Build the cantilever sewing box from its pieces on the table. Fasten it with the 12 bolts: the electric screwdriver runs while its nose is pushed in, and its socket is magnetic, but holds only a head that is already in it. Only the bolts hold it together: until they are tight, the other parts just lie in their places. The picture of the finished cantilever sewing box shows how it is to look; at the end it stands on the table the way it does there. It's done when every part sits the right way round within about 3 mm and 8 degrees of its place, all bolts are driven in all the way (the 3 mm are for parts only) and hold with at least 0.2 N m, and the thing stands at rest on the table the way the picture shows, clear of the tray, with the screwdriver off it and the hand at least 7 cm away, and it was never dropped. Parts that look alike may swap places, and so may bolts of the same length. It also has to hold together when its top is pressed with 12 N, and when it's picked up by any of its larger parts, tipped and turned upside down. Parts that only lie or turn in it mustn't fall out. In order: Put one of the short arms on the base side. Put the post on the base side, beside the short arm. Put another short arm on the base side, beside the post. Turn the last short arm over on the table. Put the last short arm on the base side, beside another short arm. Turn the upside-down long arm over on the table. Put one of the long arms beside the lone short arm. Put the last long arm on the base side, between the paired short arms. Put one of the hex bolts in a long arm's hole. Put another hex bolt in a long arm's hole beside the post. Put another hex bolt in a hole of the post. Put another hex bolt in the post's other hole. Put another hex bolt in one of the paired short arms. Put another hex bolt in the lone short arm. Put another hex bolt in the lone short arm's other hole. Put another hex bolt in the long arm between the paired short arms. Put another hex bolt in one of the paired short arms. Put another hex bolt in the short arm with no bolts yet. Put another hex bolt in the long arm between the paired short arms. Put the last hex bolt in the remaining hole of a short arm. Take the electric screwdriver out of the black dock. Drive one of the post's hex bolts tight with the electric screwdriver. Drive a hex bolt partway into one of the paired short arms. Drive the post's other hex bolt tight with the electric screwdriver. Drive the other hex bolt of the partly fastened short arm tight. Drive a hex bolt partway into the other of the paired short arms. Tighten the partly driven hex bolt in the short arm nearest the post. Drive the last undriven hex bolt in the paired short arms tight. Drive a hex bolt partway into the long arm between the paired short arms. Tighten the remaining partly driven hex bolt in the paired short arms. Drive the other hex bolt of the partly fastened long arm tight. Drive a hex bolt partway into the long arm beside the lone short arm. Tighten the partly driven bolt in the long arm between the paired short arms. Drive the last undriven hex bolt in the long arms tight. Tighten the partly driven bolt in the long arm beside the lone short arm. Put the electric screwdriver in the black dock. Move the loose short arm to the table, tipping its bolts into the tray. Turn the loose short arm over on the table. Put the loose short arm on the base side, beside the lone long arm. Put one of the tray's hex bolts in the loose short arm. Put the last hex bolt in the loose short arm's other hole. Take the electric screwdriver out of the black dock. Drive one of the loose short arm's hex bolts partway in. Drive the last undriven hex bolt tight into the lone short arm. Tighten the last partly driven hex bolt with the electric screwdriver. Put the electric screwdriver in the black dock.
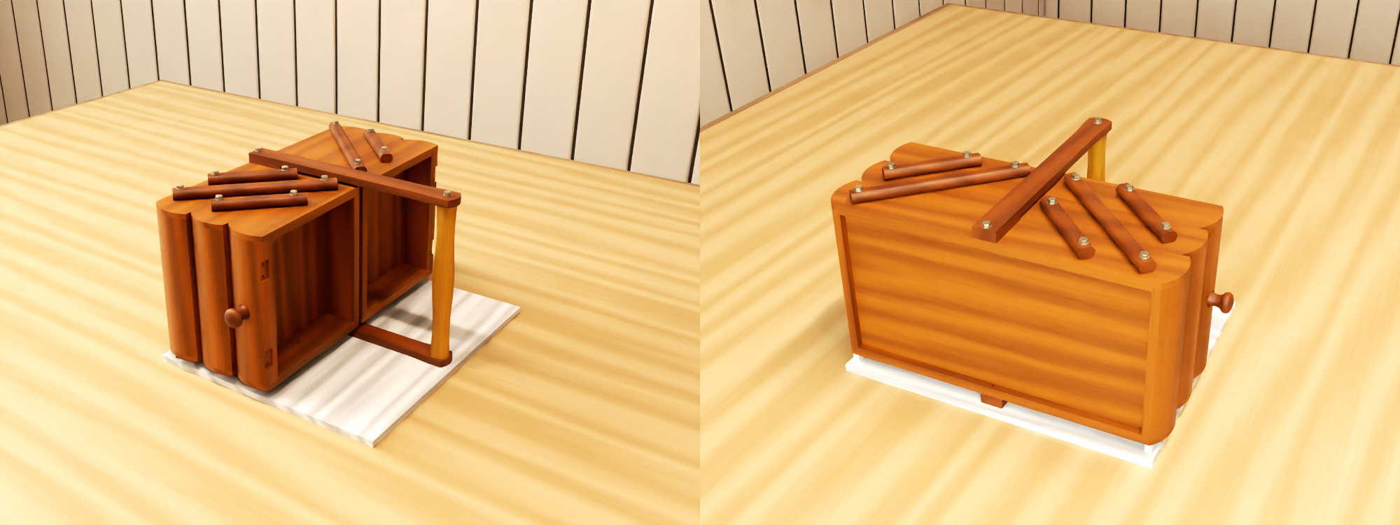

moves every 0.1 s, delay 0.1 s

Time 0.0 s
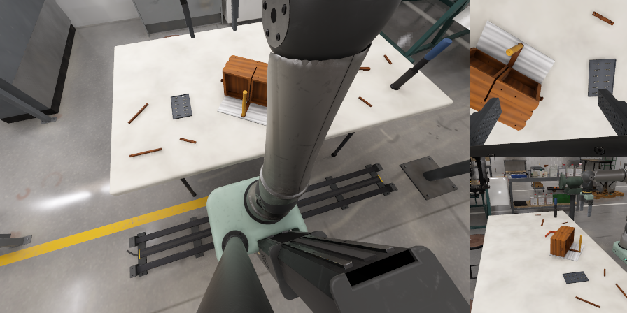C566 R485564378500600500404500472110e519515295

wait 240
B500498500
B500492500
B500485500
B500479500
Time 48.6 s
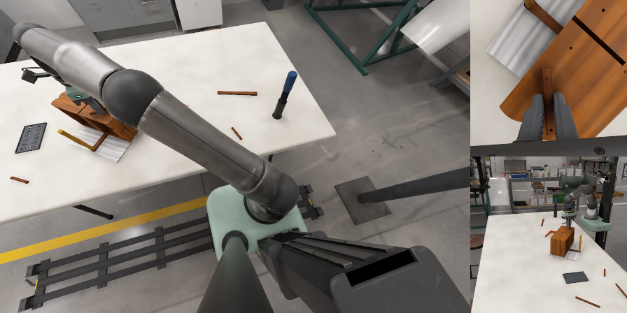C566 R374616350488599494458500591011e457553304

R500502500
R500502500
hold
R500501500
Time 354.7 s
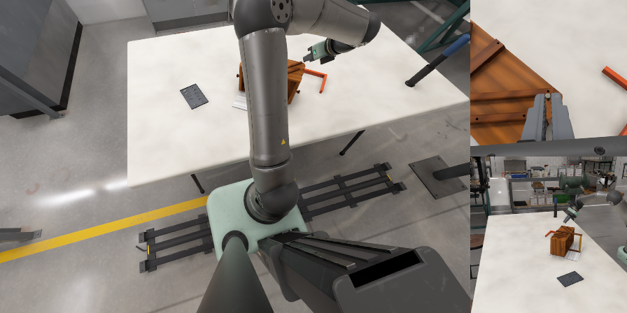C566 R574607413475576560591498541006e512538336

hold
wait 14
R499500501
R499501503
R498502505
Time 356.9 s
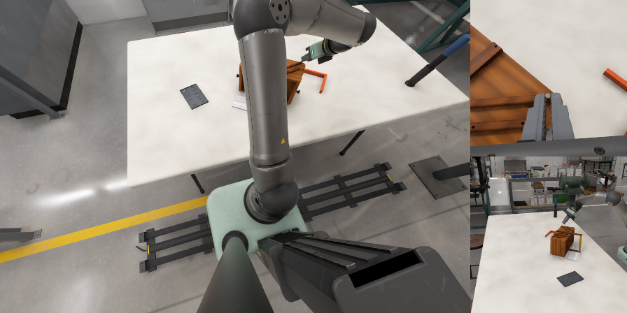C566 R573609415475576560591498541006e512539338

R499502503
R499502502e498504504
R500502501
R500502501
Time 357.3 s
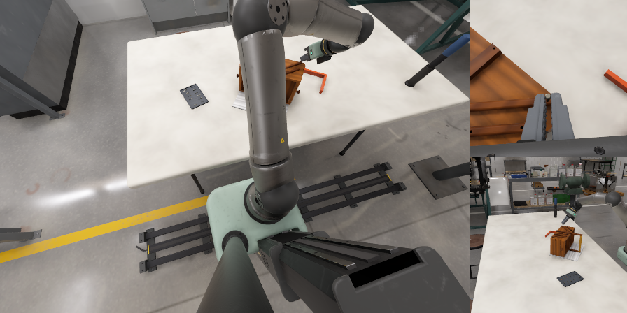C566 R573610416475576560591498541006e511540339

R500501500
R500501500
hold
hold
hold
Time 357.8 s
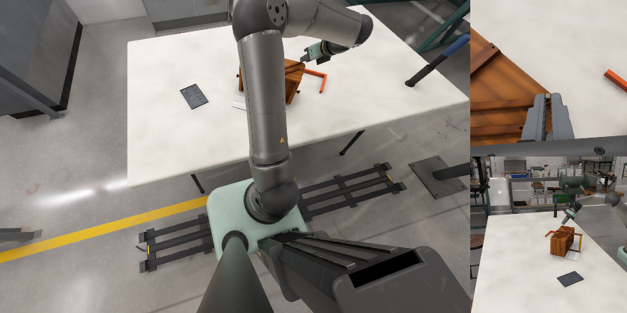C566 R573610416475576560591498541006e511541339

hold
hold
hold
hold
hold
hold
hold
hold
hold
hold
hold
hold
hold
hold
R499500500
R498500499
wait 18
R501500501
hold
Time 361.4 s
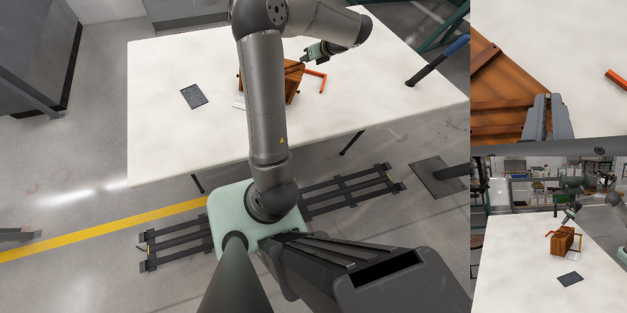C566 R572610416475576560591498541006e511540339

R500501500
hold
hold
hold
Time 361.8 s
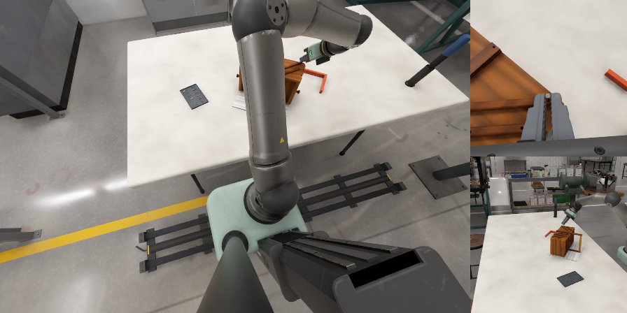C566 R572610416475576560591498541006e511540339

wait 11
R500503500
R500506500e500507500
R500507500
R500505500
R500503500e501504500
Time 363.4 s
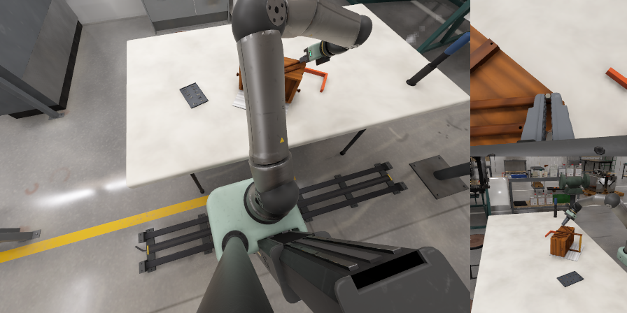C566 R572611416475576560591498541006e511541339

hold
hold
hold
hold
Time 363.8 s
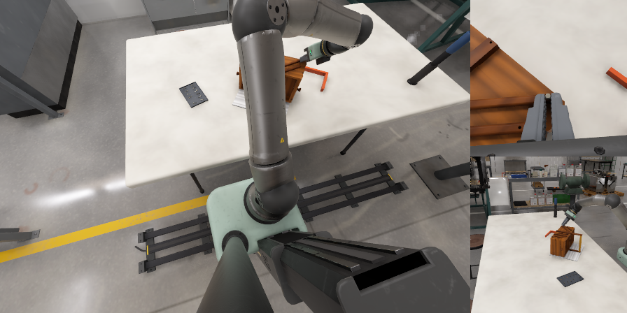C566 R572610416475576560591498541006e511540339

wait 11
R500501500500500500514
R500501500500500500507
hold
hold
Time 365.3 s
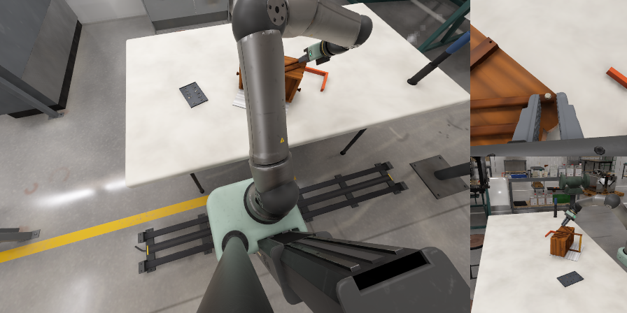C566 R572610416475576560591498541013e511540339

hold
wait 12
R500499500
R500494500
R500489500e500490500
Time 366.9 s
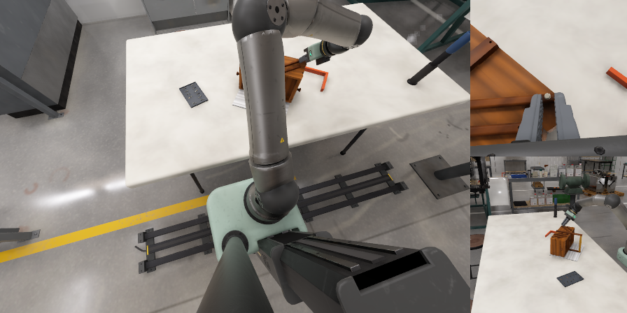C566 R572610416475576560591498541013e511540338

R500489500
R500495500
hold
hold
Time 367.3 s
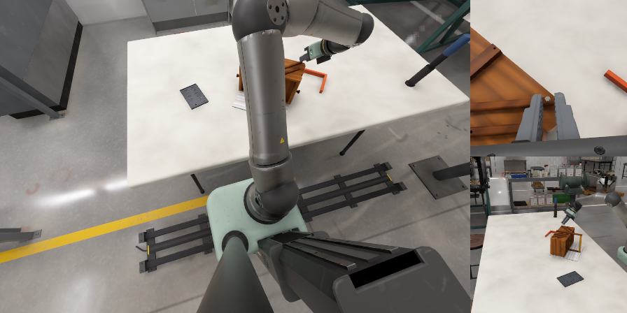C566 R572609416475576560591498541013e511540338

hold
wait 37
R500498500
R500492500
R499485500499499500500
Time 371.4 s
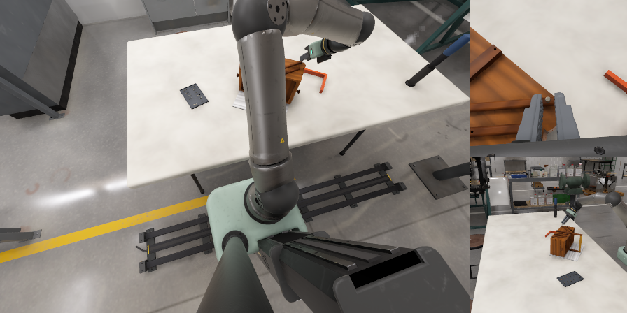C566 R572607416475576560591498541013e511539338

R494479499498498499500
R486477497496495498500
R472480496493491496500e486495490
R460486496491487495500
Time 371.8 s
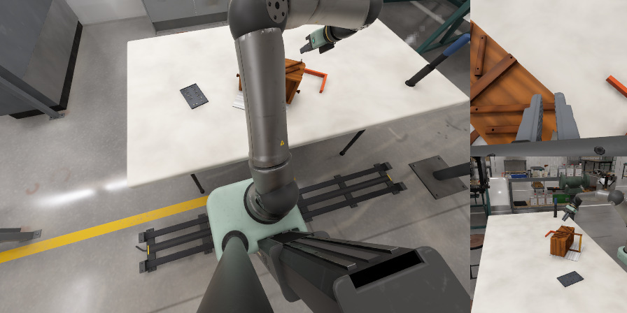C566 R566598415473580553587498549013e508536333

R453491494489484493500e477500491
R452494492488482491500
R450501494488482490500
R453504495489483490500e474509495
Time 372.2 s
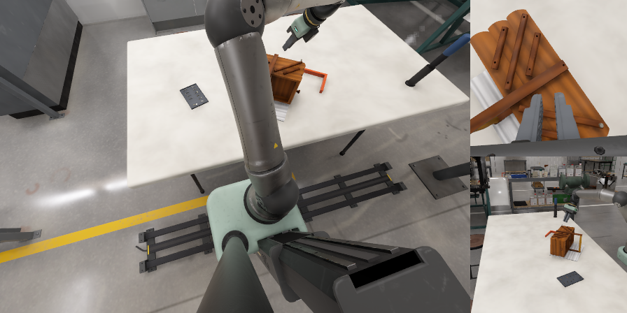C566 R542596412474592529569497572013e497537329

R454506496490482490500
R454507496491482489500
R455507495491483488500e472512494
R455508495492483488500
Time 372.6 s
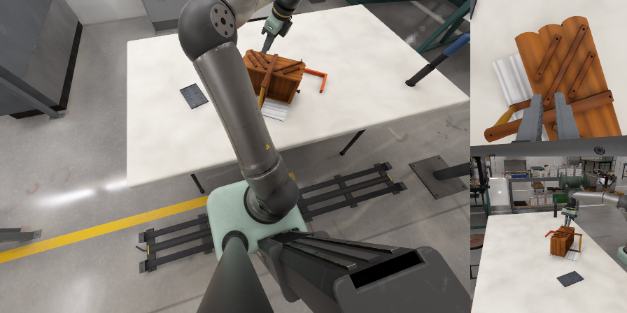C566 R524598410484598512550498586013e486541326

R456509496493483487500
R457510495494483487500e471515491
R456512496495483487500
R456512497496483486500
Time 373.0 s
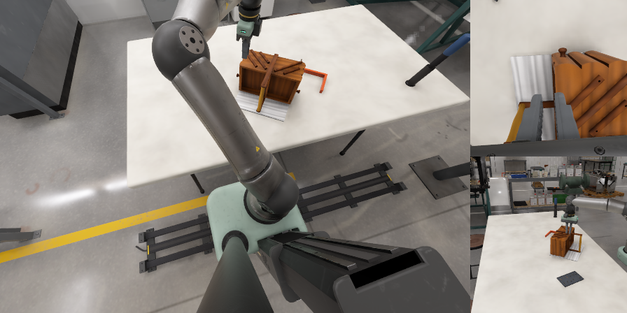C566 R505603408503600501526498597013e473548322

R456513498497483486500
R454515498498483486500e471522487
R455516498499484486500
R457516498500484486500
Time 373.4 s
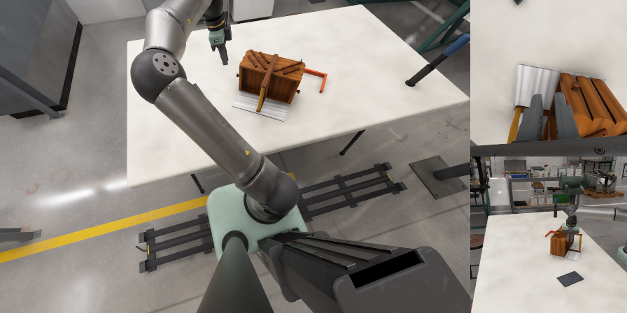C566 R485609407524597501500499600013e461557316

R458516499500484487500
R457517500501484487500
R457520500502484487500e476529485
R458521500503484487500
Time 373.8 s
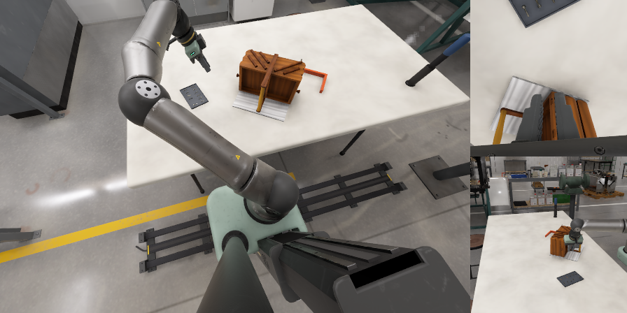C566 R466617407542590511475500597013e451568310

R459525501504485488500
R461527501505486489500
R464529501505487490500
R469530500504489491500
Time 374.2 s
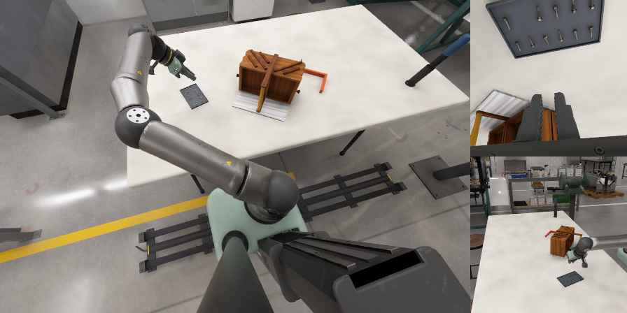C566 R447631407554579529453500588013e443581304

R477530500503491494500
R483529500503494496500
R489526500502496497500e494522495
R493522500
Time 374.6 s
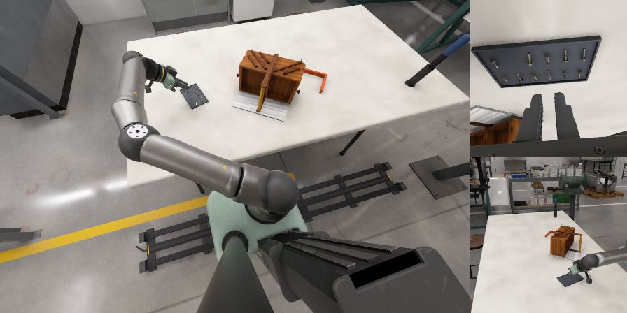C566 R441642407556575536446500584013e439591301

R498516499
R500512500500499500500
hold
hold
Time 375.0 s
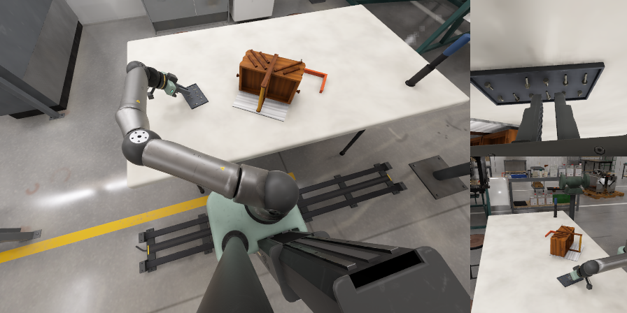C566 R440647407556574536445501584013e439594301

hold
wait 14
R500501500
R500503499
R499504499
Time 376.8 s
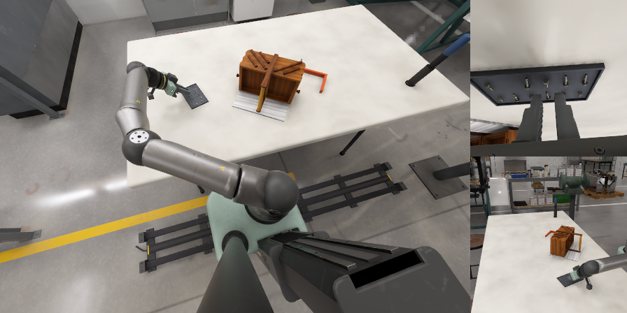C566 R440647406556574536445500584013e438594300

R499504500
R500504500
R501504500
R500504500501499500500
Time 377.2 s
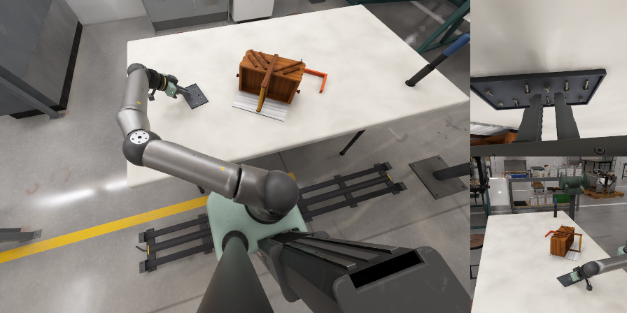C566 R440649406556574536445500584013e438595300

R500503500
R500503500
R500503500
R500502500
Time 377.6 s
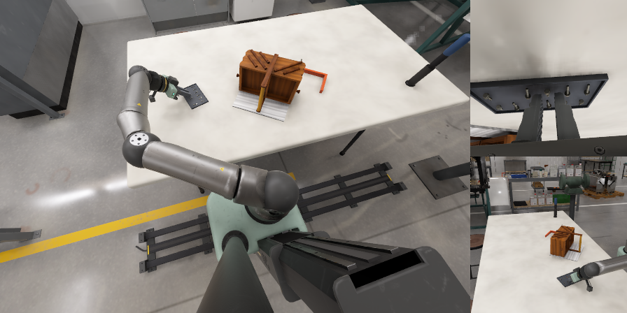C566 R440650406556574538444500583013e438596300

R500501500
hold
R501501500
hold
R500501500
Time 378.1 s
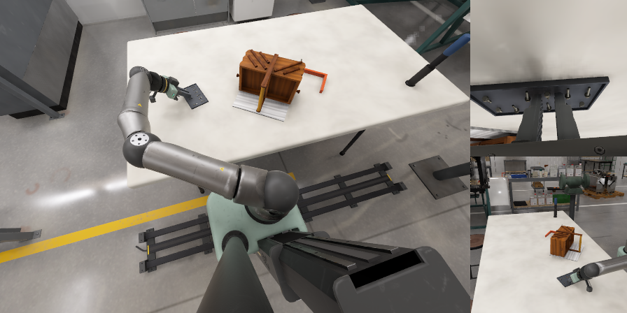C566 R441651406556574537444500583013e438596300

R500502500
hold
R500501500
hold
R500502500
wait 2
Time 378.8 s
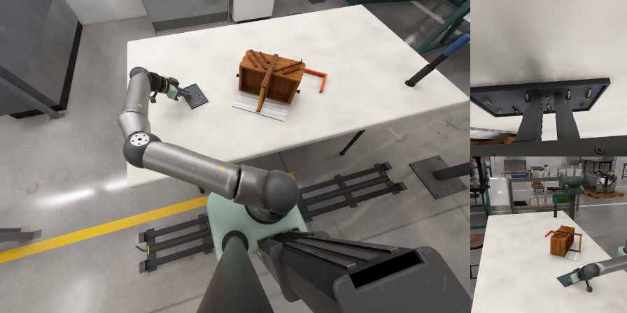C566 R440651406556574538444500583013e438596300

R500503500
hold
hold
R500504500
hold
R500500500
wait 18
R500500500500500500487
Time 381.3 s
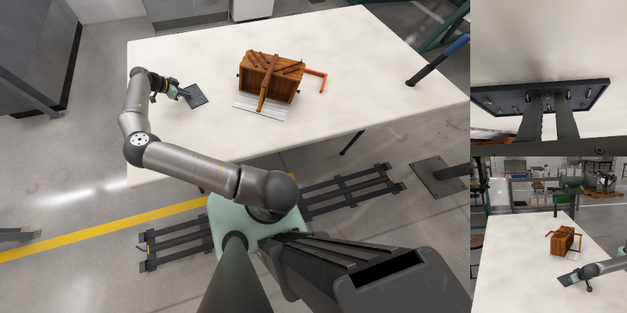C566 R440651406556574537444500583013e438596300

hold
hold
hold
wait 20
R500495500
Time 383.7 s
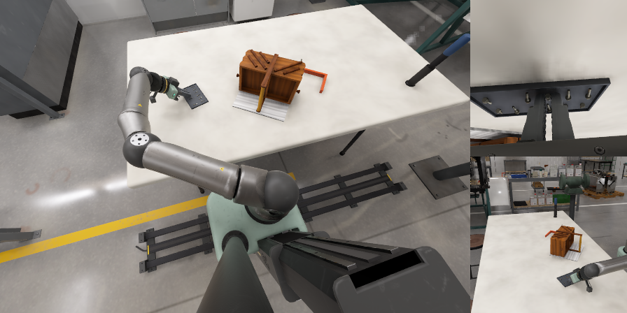C566 R440651406556574537444500583006e438596300

R500488500
R501481500499501501500
R503476499499502501500
R511471498498505503500
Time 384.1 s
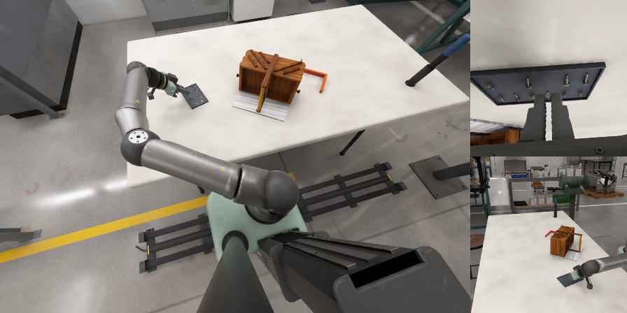C566 R441644406556575536446500584006e439591300

R519468496496509506500
R527468495495512509500
R531470494495514511500
R535473494495517513500e515469512
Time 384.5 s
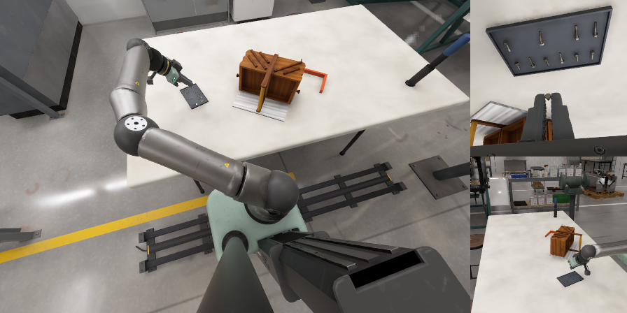C566 R452630404550584522460499592006e444577303

R537477494495518514500
R538479494495518514500
R538479494497518515500
R538480495498519516500
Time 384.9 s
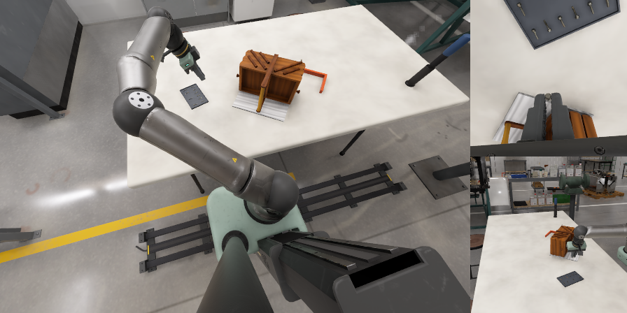C566 R468620402534594505487500599006e452564308

R538481495499519516500e522474510
R539483496500519516500
R540484496502519516500
R542484497503520516500
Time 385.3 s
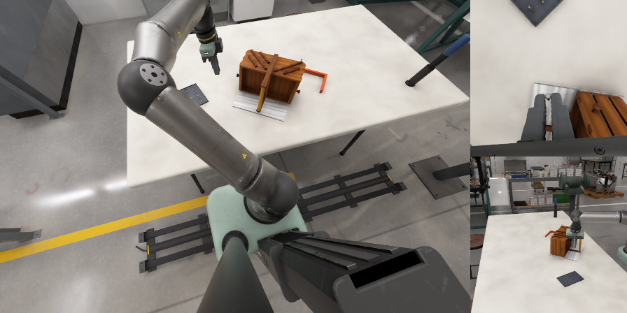C566 R488611400507600499520500598006e462551312

R540486497504520515500e524477504
R540488497505520515500
R540488498506519515500
R541489499508520515500e523481501
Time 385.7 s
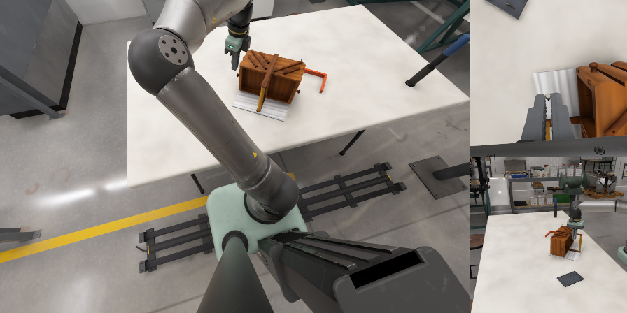C566 R506606399484598509549501587006e474541313

R542490499509520514500
R543491500510520513500
R545492501511520512500
R544494502512520511500e521487499
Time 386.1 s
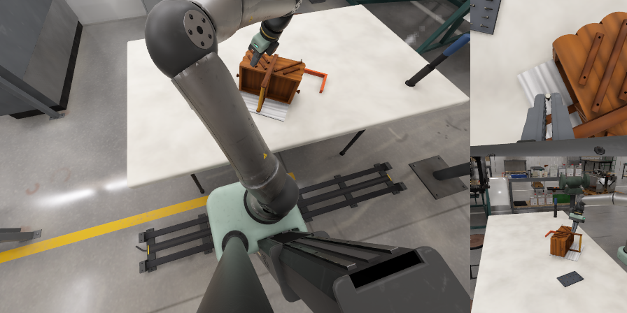C566 R523602399471592528570501571006e484533313

R543495501512519510500
R539499501512517508500
R535503500511515506500e514493501
R527507501508512505500
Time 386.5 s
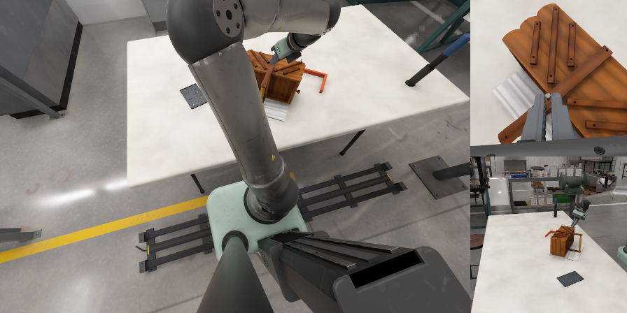C566 R540602399470581551586500550006e492529313

R520510501506509503500
R512512501504506501500
R505512500
R502508500
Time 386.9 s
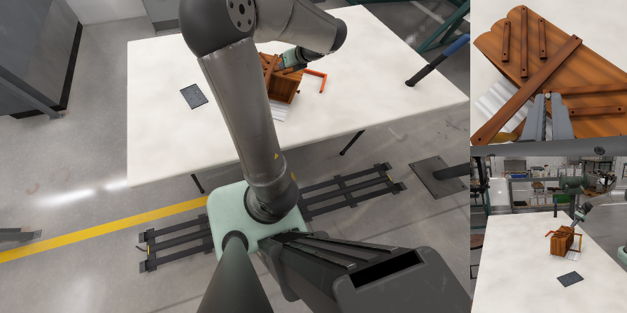C566 R546607400473576558591500542006e495529315

R500503500
R499501500500500501500
hold
hold
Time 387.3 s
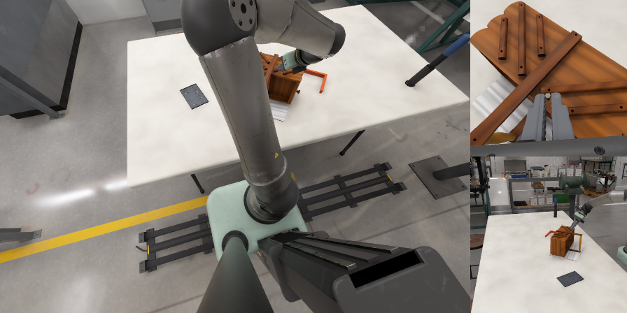C566 R546608400472576559591501542006e495529315

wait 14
R500500501
R498501503
R497502505
R498502505
